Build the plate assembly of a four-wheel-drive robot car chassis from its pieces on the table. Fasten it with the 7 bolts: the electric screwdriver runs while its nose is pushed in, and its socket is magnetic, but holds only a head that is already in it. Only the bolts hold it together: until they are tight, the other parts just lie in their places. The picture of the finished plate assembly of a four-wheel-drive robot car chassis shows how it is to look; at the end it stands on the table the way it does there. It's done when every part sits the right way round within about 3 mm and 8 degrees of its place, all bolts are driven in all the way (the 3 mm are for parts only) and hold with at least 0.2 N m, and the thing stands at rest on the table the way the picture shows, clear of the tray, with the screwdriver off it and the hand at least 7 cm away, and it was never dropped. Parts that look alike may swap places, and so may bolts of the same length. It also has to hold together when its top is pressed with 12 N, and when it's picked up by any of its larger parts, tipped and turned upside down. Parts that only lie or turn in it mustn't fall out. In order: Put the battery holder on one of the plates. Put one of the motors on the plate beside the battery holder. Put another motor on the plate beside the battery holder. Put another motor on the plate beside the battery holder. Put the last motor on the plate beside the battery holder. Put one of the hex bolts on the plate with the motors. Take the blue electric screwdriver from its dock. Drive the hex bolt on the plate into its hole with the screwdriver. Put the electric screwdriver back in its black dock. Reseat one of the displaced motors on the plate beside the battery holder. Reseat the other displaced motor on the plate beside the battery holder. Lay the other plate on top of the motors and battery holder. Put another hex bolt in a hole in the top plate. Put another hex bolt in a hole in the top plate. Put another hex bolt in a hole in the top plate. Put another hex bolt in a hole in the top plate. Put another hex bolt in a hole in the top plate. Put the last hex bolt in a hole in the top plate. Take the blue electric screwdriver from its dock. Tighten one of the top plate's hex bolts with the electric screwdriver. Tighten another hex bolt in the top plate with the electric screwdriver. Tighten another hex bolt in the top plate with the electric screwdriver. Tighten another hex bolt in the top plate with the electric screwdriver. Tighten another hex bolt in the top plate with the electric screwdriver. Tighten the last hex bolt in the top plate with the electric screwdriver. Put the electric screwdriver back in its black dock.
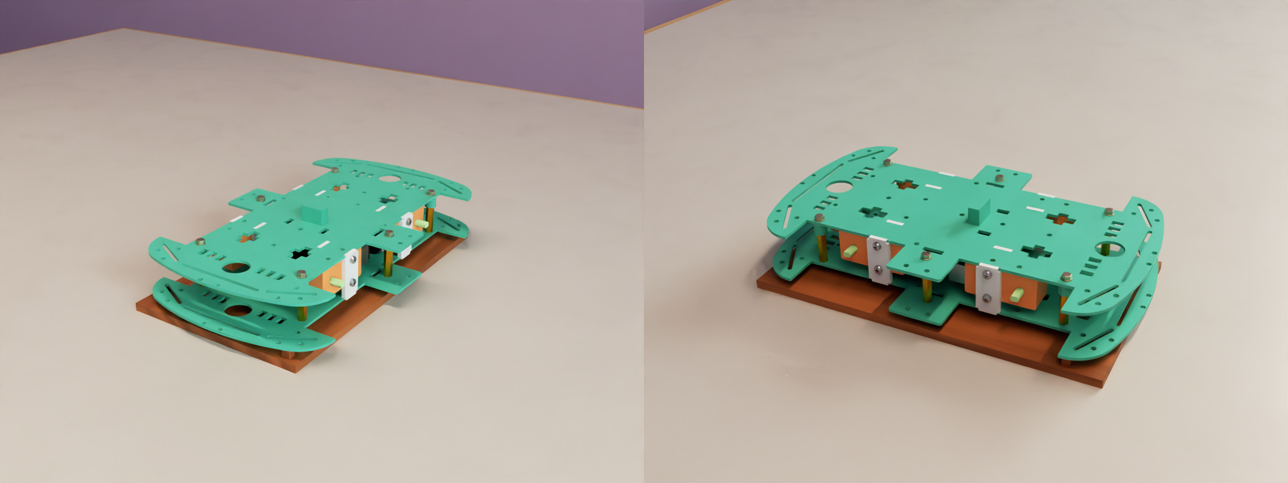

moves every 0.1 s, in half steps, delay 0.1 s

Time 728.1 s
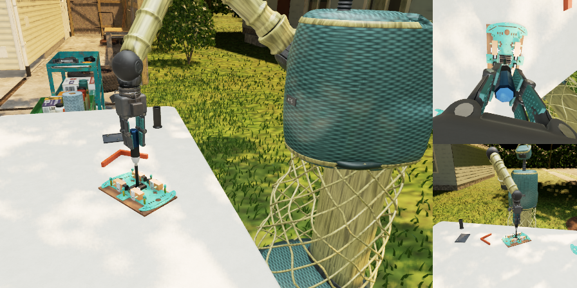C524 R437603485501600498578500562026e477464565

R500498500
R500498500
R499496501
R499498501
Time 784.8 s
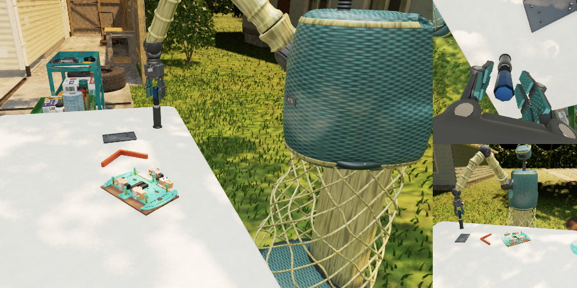C524 R426607642501600502406500535054e482458588

R501476499
R503466500
R500458500e521478492
R499454499
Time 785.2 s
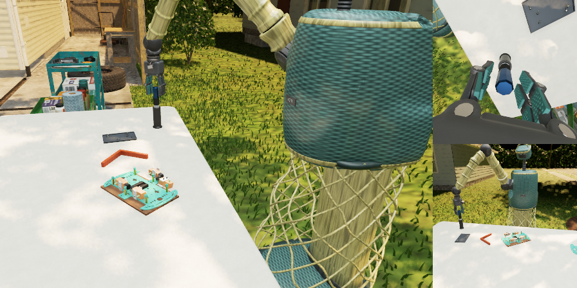C524 R426602642501600502406500535054e485454586

R500454494
R504456484499496499496
R508464461496488496500
R513474439491482492500
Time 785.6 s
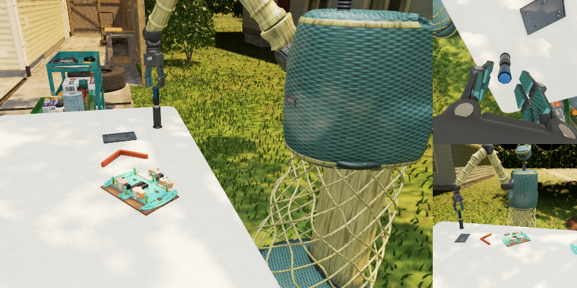C524 R426593640501600502406501533050e490449583

R518482419490476491500
R521486406487472488500
R524488397484470488500
R521486394484468488500
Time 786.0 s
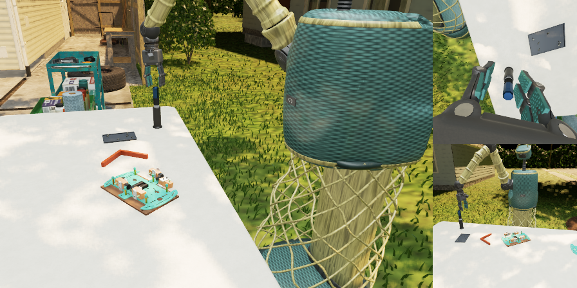C524 R430589622509599494402510515050e495445578

R521486397483470489500
R522488398483470489500
R525488398481470491500
R524488397480470492500
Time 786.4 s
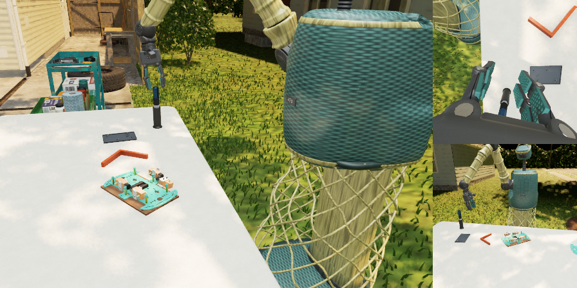C524 R434586600519597486402518490050e500442576

R519490396480470492500
R518494394477470493500
R516496396477472493500
R518498397476472494500
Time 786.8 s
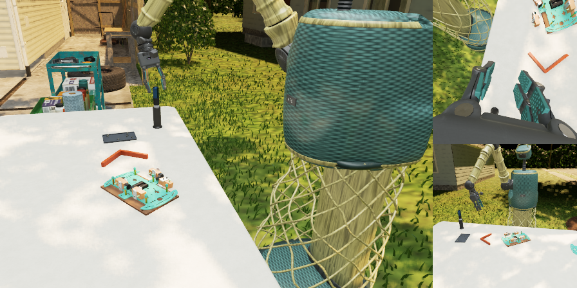C524 R438584578528593477408519466050e501441577

R519500396476472494500
R519504393474472496500
R519514393474474496500
R521522397474476498500
